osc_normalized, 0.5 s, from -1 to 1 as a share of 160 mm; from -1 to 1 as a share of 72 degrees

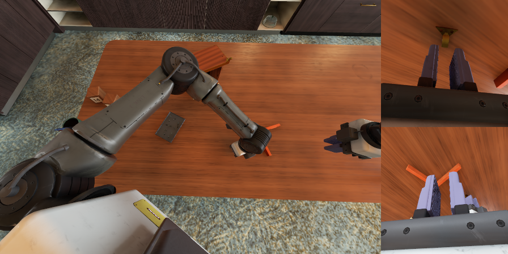R 560 -301 209, -1 0 -100, -96 -28 0, 17. L 425 -79 45, 0 0 -100, 84 -54 0, 20. Base. Head 35 69. Camera 206 32 630, 30 21 -93, 57 -82 0

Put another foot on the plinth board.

[0.000, 0.000, 0.000, 0.000, 0.000, 0.000, 0.65, -0.003, -0.003, -0.107, 0.000, 0.000, 0.023, 0.52, 0.000, 0.000, 0.000, 0.000, 0.000]
